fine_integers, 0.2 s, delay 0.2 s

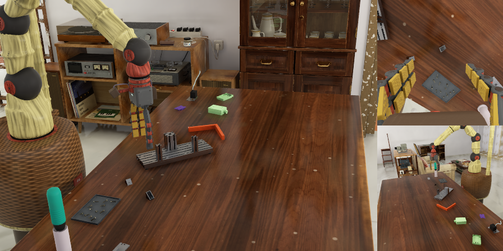R 540 -110 218, -1 0 -100, 64 -76 -1, 95. Base. Camera 1087 -1303 809, -29 87 -39, 95 30 -4
54050,-10955,21841,-29443,-10746,107,9494,0,0,0

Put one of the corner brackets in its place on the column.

54468,-11335,18573,-25552,-18282,-14,4974,2,0,0
